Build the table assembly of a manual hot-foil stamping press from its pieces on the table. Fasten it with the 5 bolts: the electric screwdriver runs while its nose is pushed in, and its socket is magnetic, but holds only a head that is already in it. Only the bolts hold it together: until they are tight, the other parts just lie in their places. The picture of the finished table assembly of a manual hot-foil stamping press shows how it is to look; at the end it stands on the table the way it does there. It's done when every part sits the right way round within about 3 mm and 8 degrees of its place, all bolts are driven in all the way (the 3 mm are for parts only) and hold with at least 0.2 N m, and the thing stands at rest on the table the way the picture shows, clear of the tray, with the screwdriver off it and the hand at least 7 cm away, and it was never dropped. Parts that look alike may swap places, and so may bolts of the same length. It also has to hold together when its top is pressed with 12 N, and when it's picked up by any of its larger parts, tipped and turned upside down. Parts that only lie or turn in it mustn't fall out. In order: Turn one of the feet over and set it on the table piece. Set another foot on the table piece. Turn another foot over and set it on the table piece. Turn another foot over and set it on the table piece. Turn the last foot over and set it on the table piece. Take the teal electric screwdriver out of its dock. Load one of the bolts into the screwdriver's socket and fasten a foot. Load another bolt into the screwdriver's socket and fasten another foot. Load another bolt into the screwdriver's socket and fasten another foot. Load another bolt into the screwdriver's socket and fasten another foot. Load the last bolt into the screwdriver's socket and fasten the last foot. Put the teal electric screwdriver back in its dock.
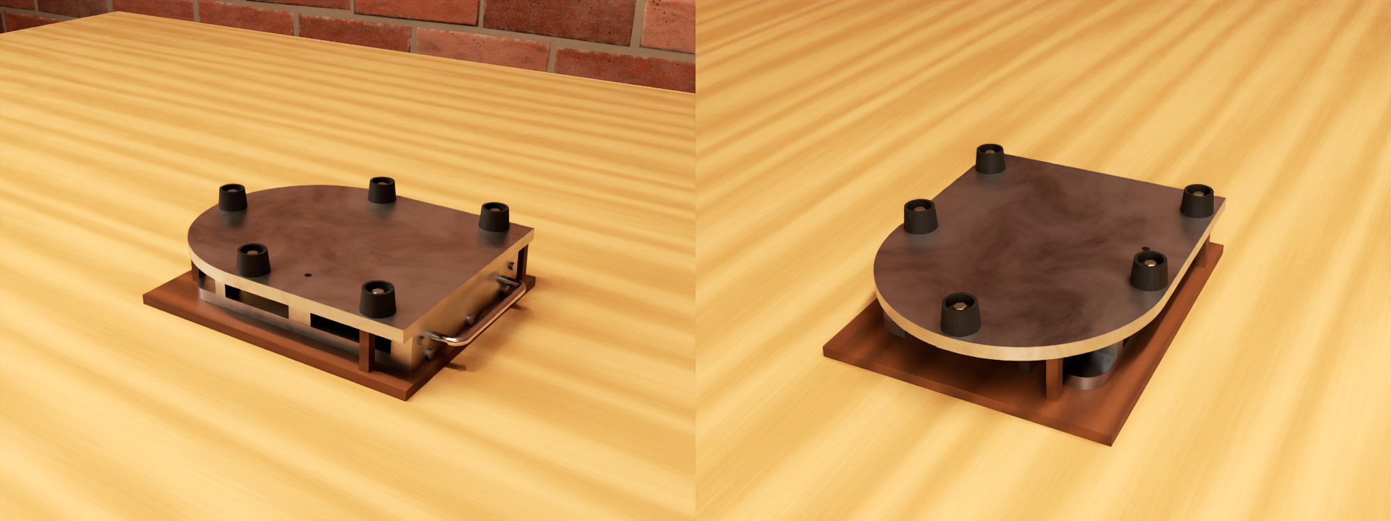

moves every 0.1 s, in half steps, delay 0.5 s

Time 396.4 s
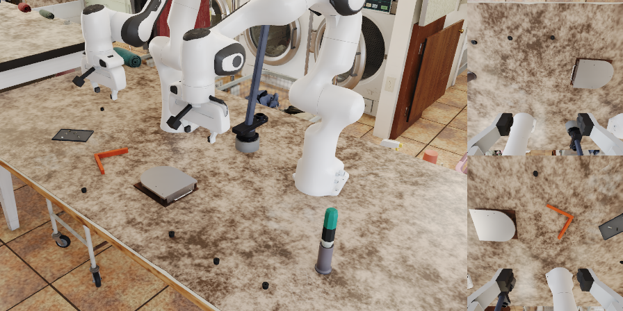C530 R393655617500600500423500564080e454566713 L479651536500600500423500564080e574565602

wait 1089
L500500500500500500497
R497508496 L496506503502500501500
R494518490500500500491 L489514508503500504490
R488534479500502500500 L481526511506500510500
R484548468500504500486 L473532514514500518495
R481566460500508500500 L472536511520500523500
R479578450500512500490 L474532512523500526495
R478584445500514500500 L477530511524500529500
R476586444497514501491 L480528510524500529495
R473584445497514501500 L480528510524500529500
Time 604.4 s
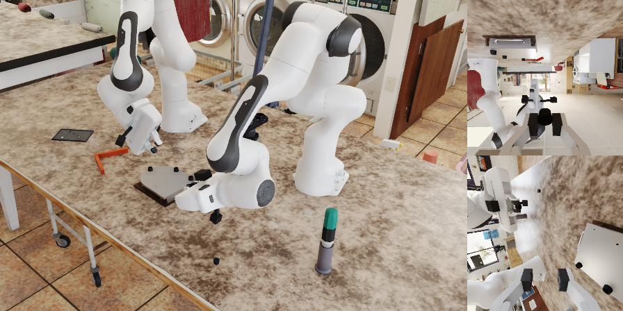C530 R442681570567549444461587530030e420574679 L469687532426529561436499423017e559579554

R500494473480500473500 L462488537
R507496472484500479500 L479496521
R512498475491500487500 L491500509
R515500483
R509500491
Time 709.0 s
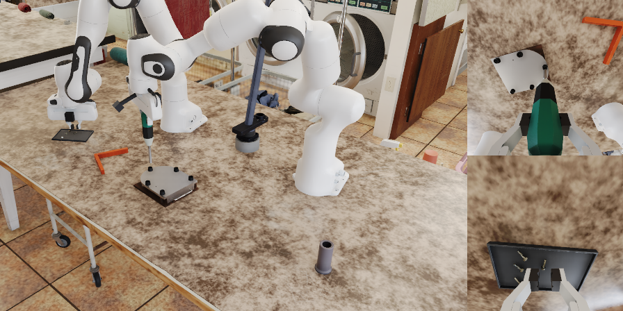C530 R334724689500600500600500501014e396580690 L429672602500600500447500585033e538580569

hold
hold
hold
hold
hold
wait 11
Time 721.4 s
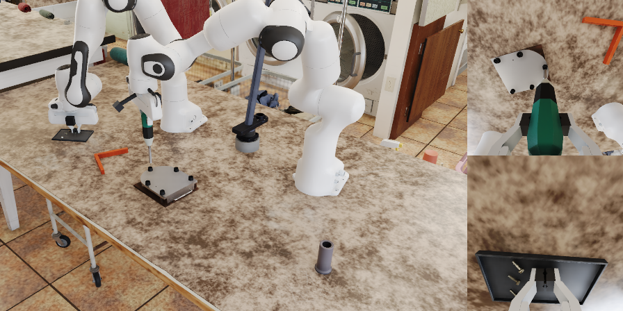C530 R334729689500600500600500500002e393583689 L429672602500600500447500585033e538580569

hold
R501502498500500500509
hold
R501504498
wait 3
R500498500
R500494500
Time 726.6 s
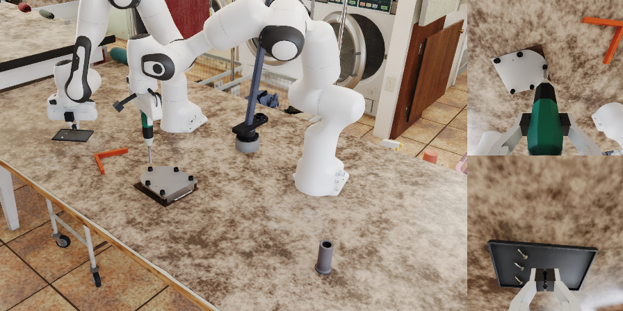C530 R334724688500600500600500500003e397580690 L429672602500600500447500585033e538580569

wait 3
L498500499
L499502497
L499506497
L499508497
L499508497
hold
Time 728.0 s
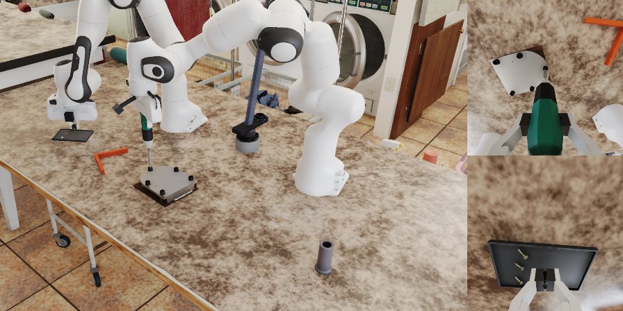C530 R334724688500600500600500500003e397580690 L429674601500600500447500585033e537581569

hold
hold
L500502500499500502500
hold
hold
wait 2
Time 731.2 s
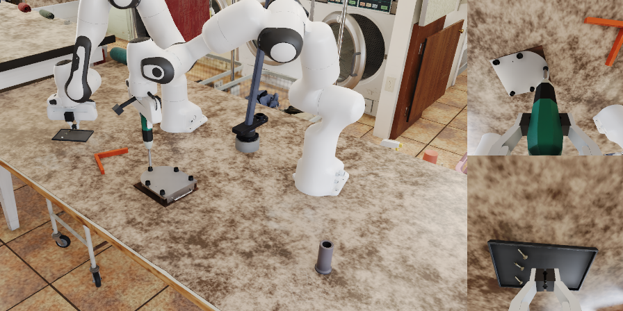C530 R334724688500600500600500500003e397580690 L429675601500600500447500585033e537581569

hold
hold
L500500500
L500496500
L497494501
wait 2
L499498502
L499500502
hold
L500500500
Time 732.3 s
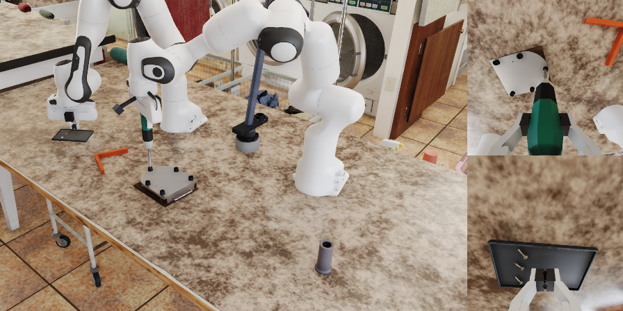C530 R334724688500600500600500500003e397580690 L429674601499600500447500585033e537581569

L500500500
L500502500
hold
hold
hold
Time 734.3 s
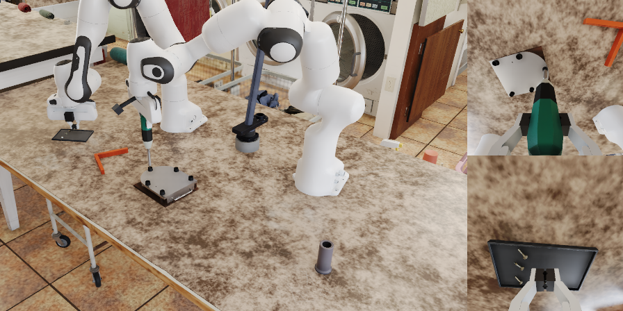C530 R334724688500600500600500500003e397580690 L429675601499600500447500585033e536581569

hold
hold
hold
hold
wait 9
L500500500
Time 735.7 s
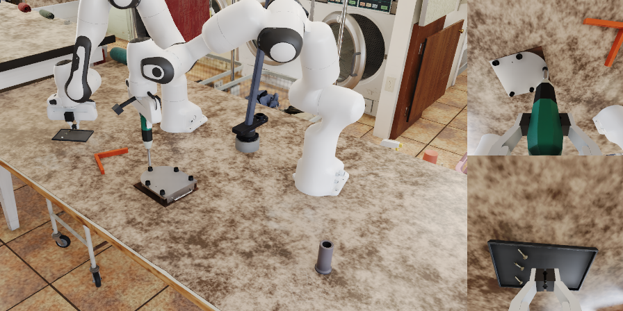C530 R334724688500600500600500500003e397580690 L429675601499600500447500585033e536581569

L500498500
L500496500
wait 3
L501498503
L500500500
L500502500
hold
L500500500
hold
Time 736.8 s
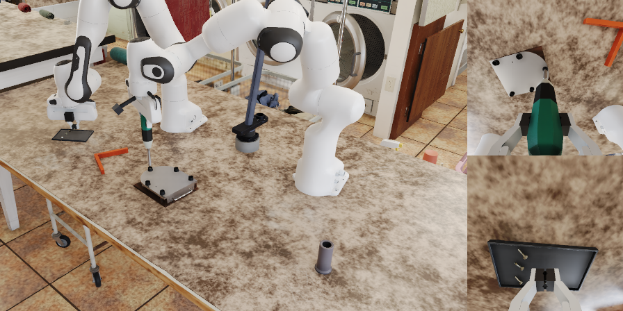C530 R334724688500600500600500500003e397580690 L429675601499600500447500585033e537581569

hold
hold
hold
hold
hold
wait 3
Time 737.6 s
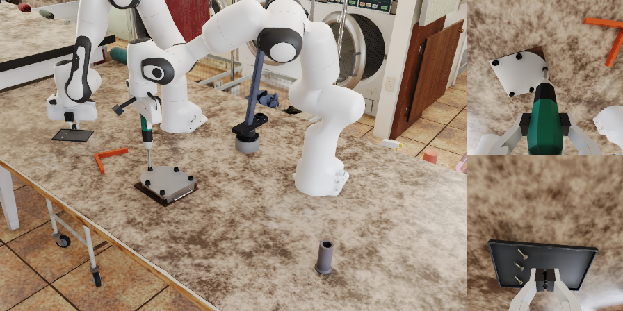C530 R334724688500600500600500500003e397580690 L429675601499600500447500585033e536581569

hold
hold
hold
hold
hold
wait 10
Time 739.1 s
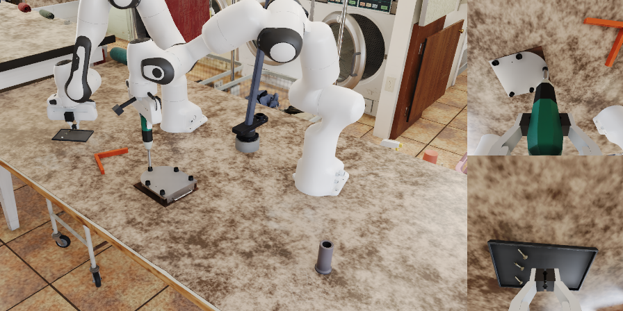C530 R334724688500600500600500500003e397580690 L429675601499600500447500585033e536581569

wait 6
L500500500
L502502501
L502504501
L500504500
L500502500
L500500500
L500500500
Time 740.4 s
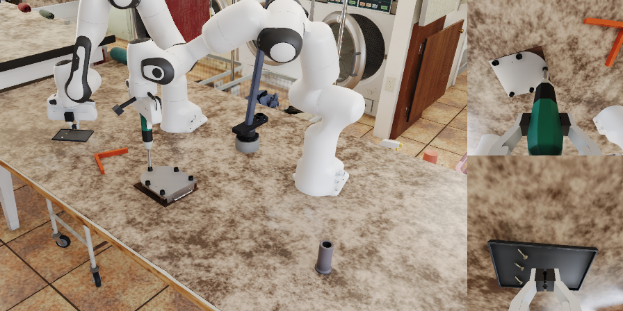C530 R334724688500600500600500500003e397580690 L429675601499600500447500585033e536582569

L502500501
hold
L501502503
hold
L500502500
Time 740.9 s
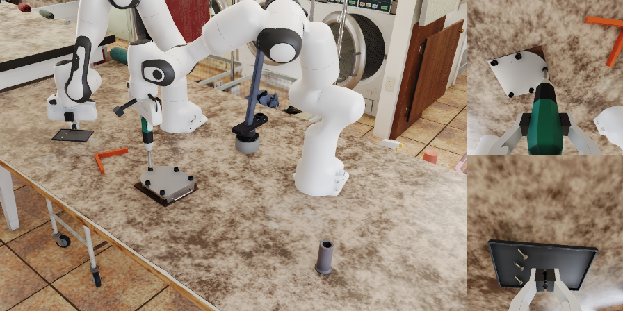C530 R334724688500600500600500500003e397580690 L429677601499600500447500585033e536582569

L501502498
hold
hold
hold
hold
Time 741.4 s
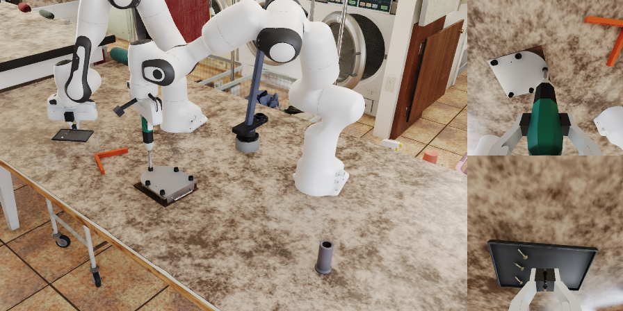C530 R334724688500600500600500500003e397580690 L429677602499600499447500585033e536582569

hold
hold
hold
hold
hold
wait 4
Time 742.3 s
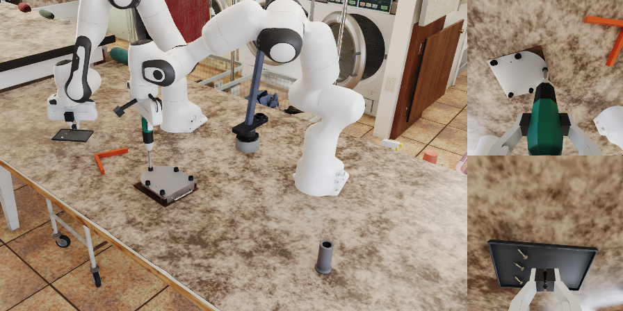C530 R334724688500600500600500500003e397580690 L429677602499600500447499585033e536582569

hold
hold
hold
hold
hold
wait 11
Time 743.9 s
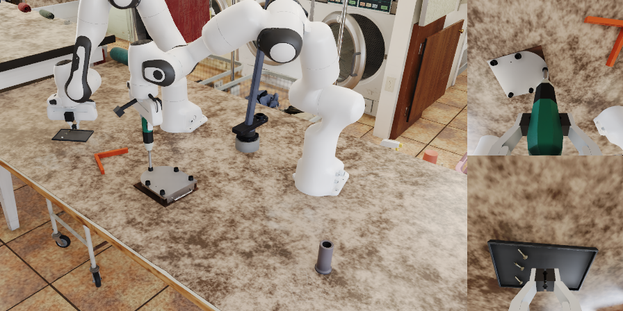C530 R334724688500600500600500500003e397580690 L429677602499600500447499585033e536582569

hold
L500504500
L500506500
hold
L501504498
L501506498
hold
L500506500
hold
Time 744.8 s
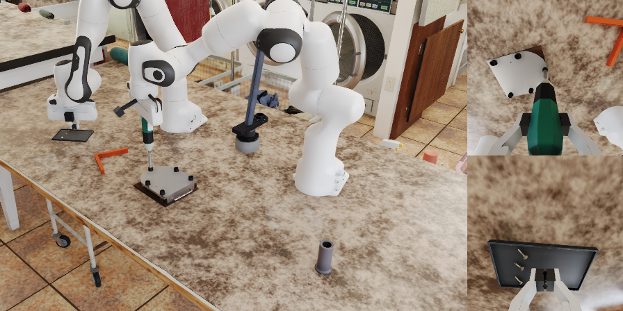C530 R334724688500600500600500500003e397580690 L429677602499600500447500585033e536582569

L500506500
L501506498
hold
L501506498
hold
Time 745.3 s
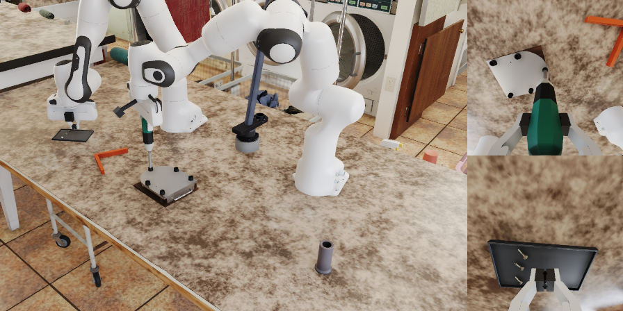C530 R334724688500600500600500500003e397580690 L429677602499600500447500585033e536582569

hold
L501508498
hold
hold
hold
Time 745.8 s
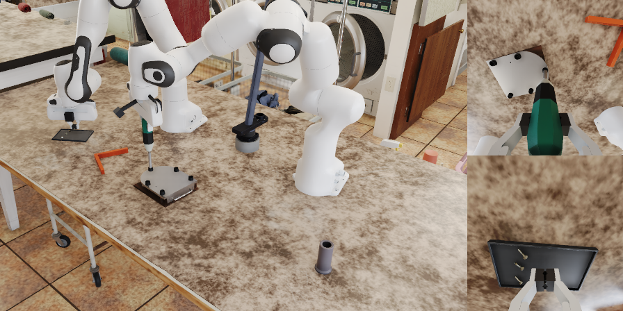C530 R334724688500600500600500500003e397580690 L429678602499600500447500585033e536582569

hold
hold
hold
L500506500
hold
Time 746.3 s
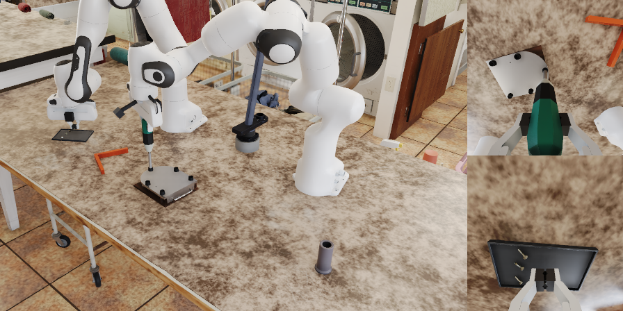C530 R334724688500600500600500500003e397580690 L429678602499600500447499585033e536582568

hold
L501506498
hold
hold
L501506498
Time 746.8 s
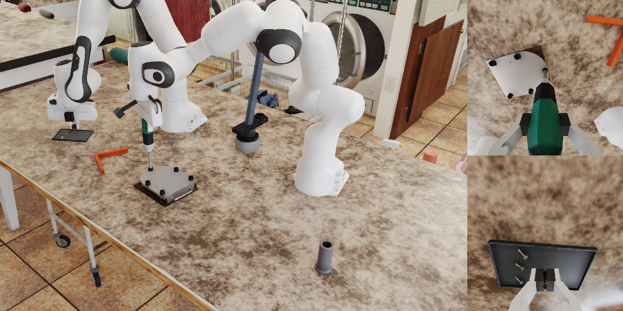C530 R334724688500600500600500500003e397580690 L429678602499600500447500585033e535582569

hold
hold
L500506500
hold
L501506498
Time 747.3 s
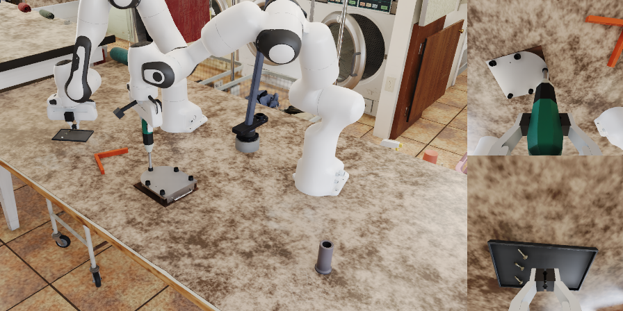C530 R334724688500600500600500500003e397580690 L429678602499600500447500585033e535582568

L501506498
hold
hold
L501506498
hold
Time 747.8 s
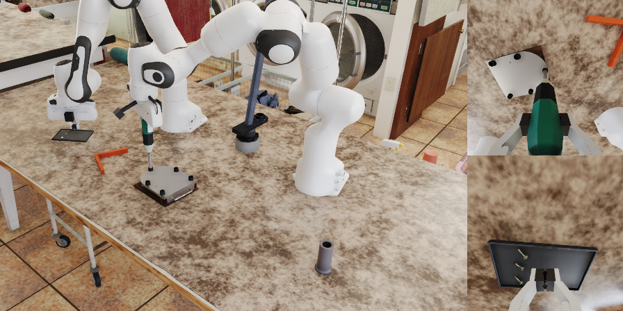C530 R334724688500600500600500500003e397580690 L429679602499600500447500585033e535582568

hold
L500506500
hold
hold
L503506499
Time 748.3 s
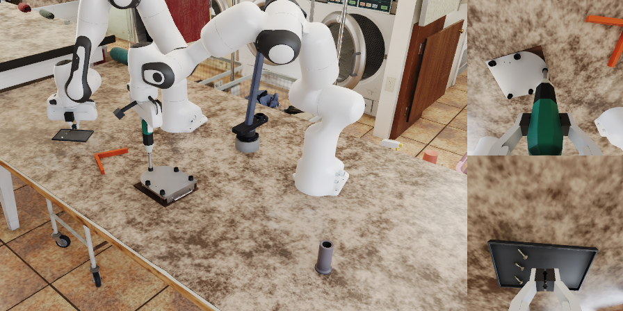C530 R334724688500600500600500500003e397580690 L429679602499600500447499585033e535582568

hold
hold
hold
Le503462619
hold
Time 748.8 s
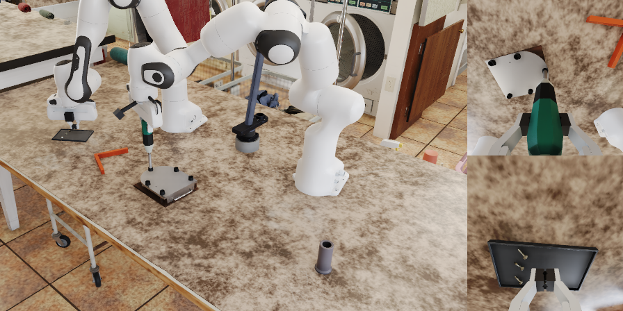C530 R334724688500600500600500500003e397580690 L429679602499600500447500585033e535582568

R500500500 L499500497500500500500
L498498495
hold
hold
L500502500
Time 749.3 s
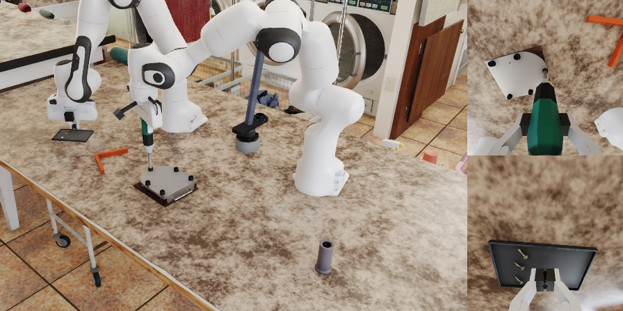C530 R334724688500600500600500500003e397580690 L429679602499600499448501585033e535581573

hold
L500502500500500500500
hold
hold
hold
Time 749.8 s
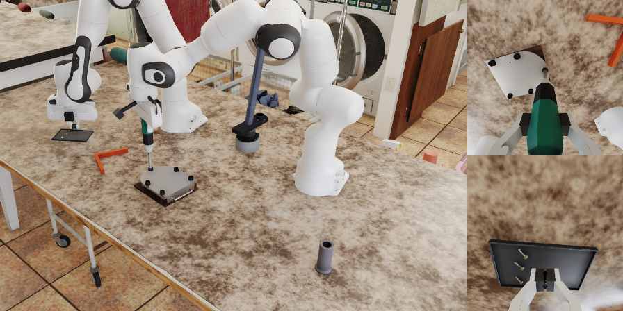C530 R334724688500600500600500500003e397580690 L429679602500600500447500585033e535581572

hold
hold
hold
hold
hold
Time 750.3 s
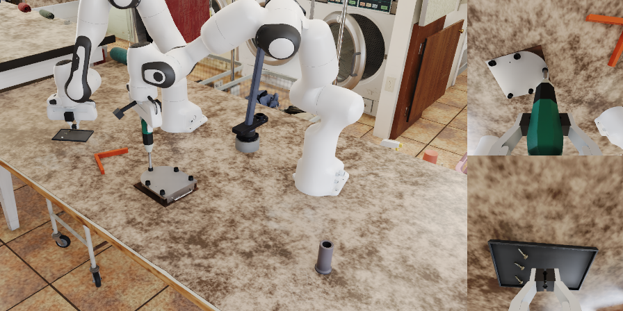C530 R334724688500600500600500500003e397580690 L429679602500600500447500585033e535581572

hold
hold
hold
hold
hold
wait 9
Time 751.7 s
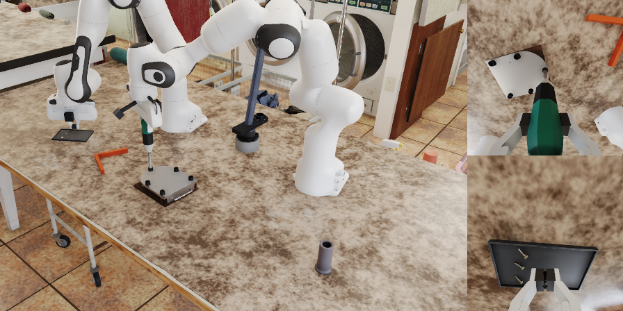C530 R334724688500600500600500500003e397580690 L429679602500600500447500585033e535581572

hold
hold
hold
hold
hold
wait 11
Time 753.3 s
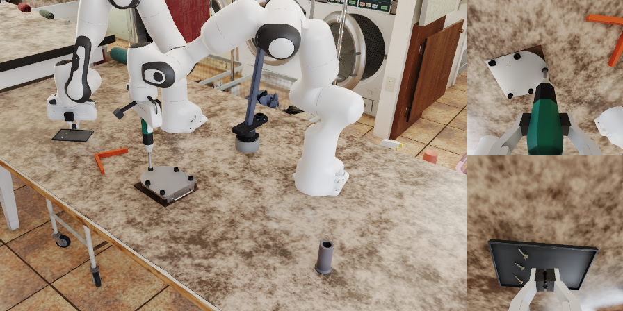C530 R334724688500600500600500500003e397580690 L429679602500600500447500585033e535581572

hold
hold
hold
hold
hold
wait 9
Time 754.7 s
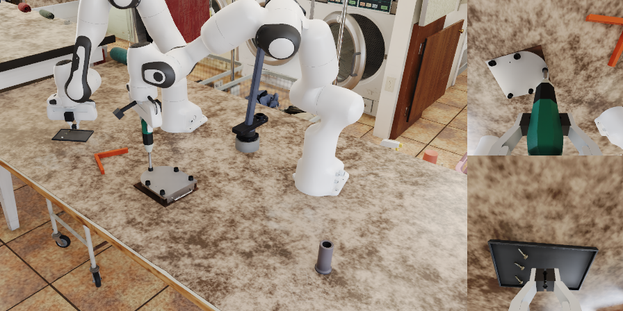C530 R334724688500600500600500500003e397580690 L429679602500600500447500585033e535581572

hold
hold
hold
hold
hold
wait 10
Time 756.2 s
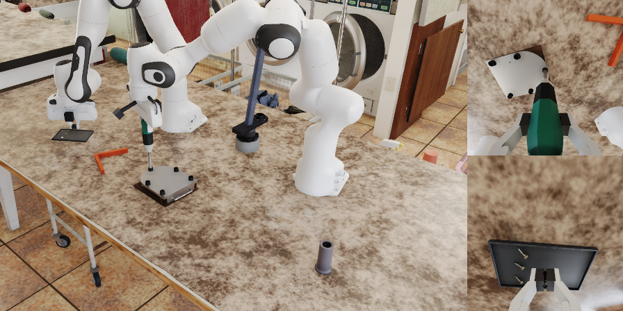C530 R334724688500600500600500500003e397580690 L429679602500600500447500585033e535581572

hold
hold
hold
hold
hold
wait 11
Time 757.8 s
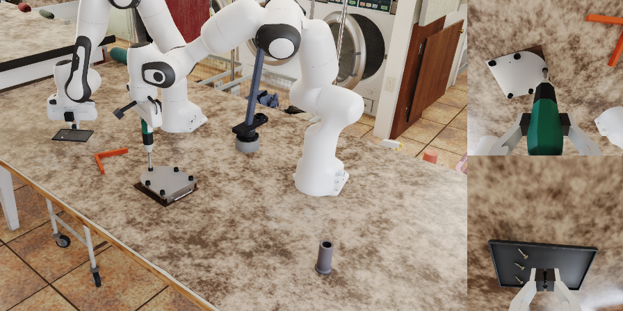C530 R334724688500600500600500500003e397580690 L429679602500600500447500585033e535581572

hold
hold
hold
hold
hold
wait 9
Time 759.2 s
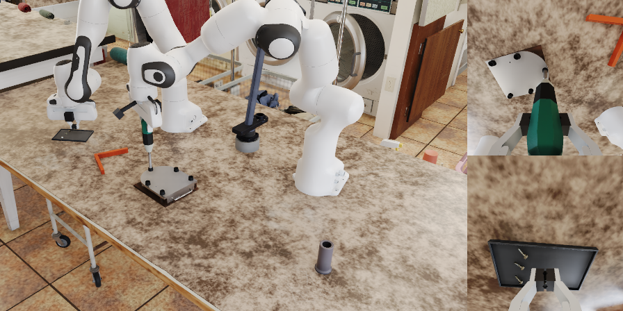C530 R334724688500600500600500500003e397580690 L429679602500600500447500585033e535581572

hold
hold
hold
hold
hold
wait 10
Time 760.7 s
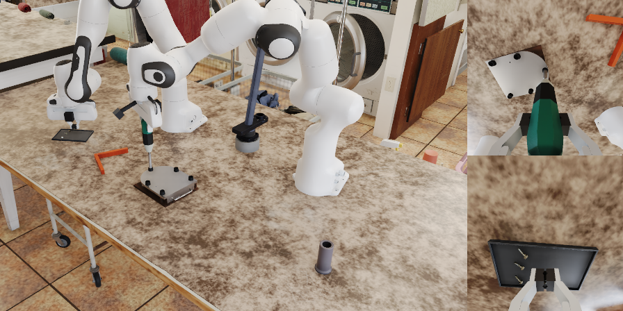C530 R334724688500600500600500500003e397580690 L429679602500600500447500585033e535581572

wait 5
R502496496500500500490 L500498500
R507488490 L500486500
R518482476497498496500 L497468501
R533482458493494492500 L490440502
R546484446488488488500 L474424508
R551484440483482481500 L454420513
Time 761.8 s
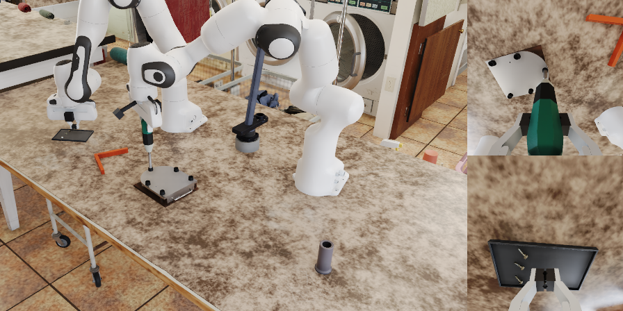C530 R334724688500600500600500500003e397580690 L429678602500600500448500585033e535581572

R550484442478482476500 L439420517
R546484445475482477500 L429424515
R544486446475482477500 L426430516499500502500
R543486447474480476500 L430436517
R545482448473482478500 L440450520
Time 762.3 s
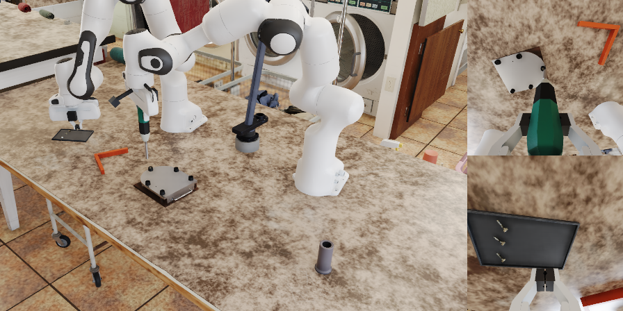C530 R343719676509599492599492509002e404576692 L424664603500600500448500585033e536580575

R547480447472484480500 L451474514
R547480447472482480500 L468498507
R547484447469482481500 L487514505
R544484446469484481500 L496514503
R541484447469486481500 L499508502
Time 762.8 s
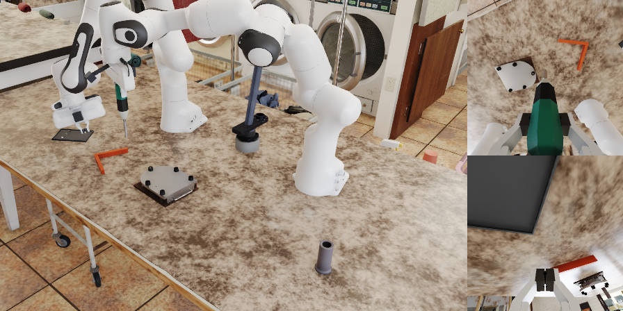C530 R355715662531591474593477529002e406574694 L406647608500600500448500585033e522589578

R538482449467486482500
R539484450467488482500
R540482448466488484500
R540482448466488484500
R540482448466490484500
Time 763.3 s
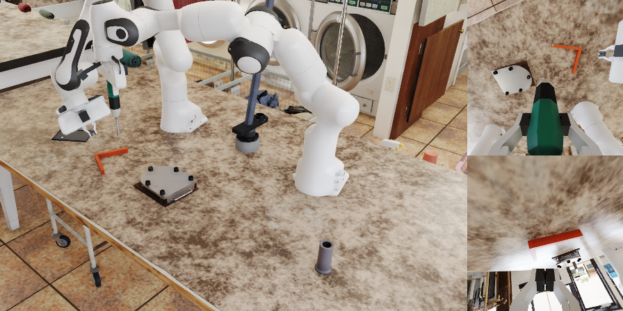C530 R368711648550576458582473550002e406574693 L402649609500600500448500585033e518593579

R543484447466492484500
R546484446465492485500
R546484446465492485500
R545482444465494485500
R544482441464496487500
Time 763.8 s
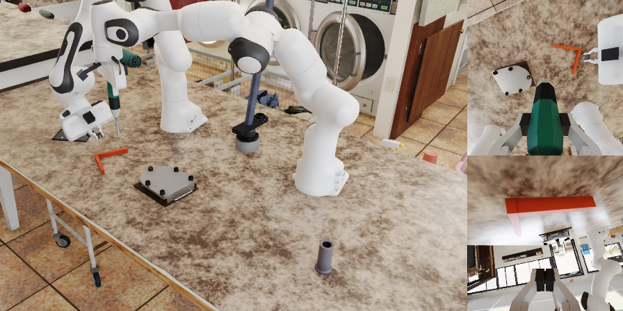C530 R379706634565552446572480567002e401577691 L402649609499600500448500585033e518593579

R548486441468496489500
R554492442477498491500
R550496451487500494500
R535498468
R517500484
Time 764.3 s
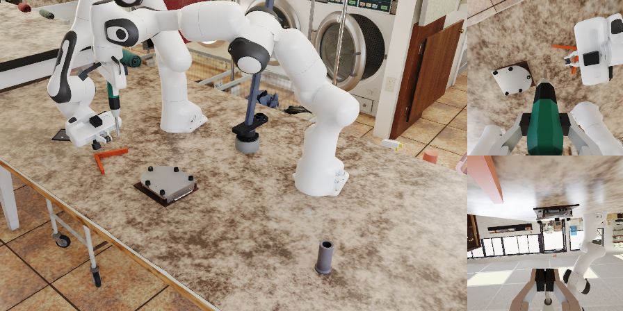C530 R391701619574525438565495576002e396582687 L402649609499600500448500585033e518593579

hold
R501502498
hold
hold
hold
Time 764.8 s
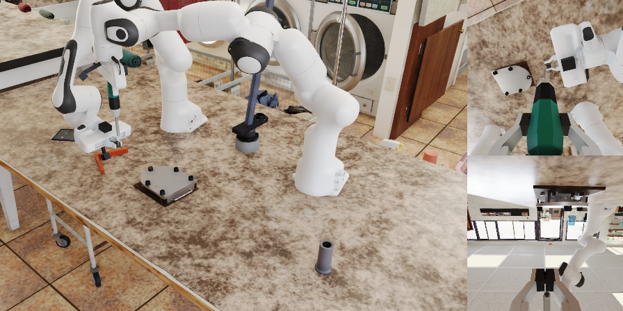C530 R401700608576515437564500577002e395584682 L402649609500600500448500585033e518593579

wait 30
L500500500
L498506499
L499514497
L497522496
L495524496
L497520496
L501514498
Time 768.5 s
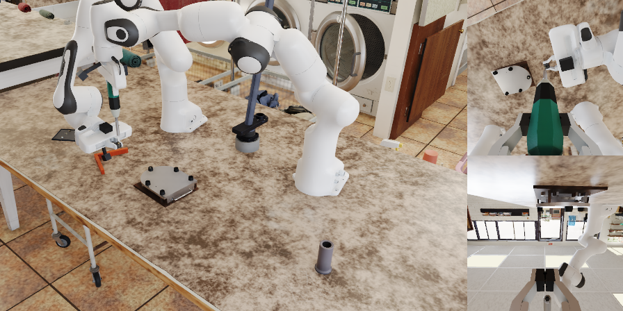C530 R401700608576515436564500577002e395584682 L402649609499600500448500585033e518593579

R500498500 L502508501
L500504500
L500502500
L500504500500504500500
L500504500500520500500e498506490
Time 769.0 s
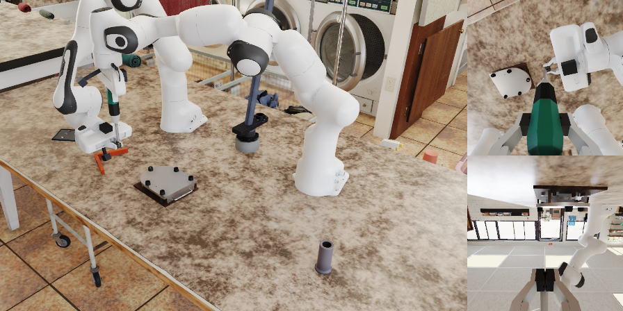C530 R401700608576515436564500577002e395584682 L401655608500600500448500585033e517594578

L500504500500534500500
L501502498500538500500
L500502500500538500500
L500504500500538500500
L500504500500538500500
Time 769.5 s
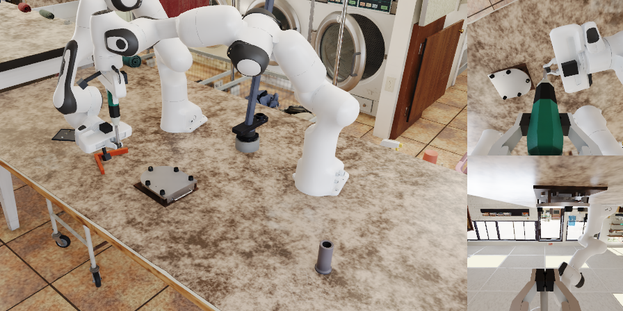C530 R401700608576515436564500577002e395584682 L401656608499600500450500587033e517595578

L500502500500538500500
L499502502500538500500
L500502500500538500500
L500502500500538500500
L500502500500538500500
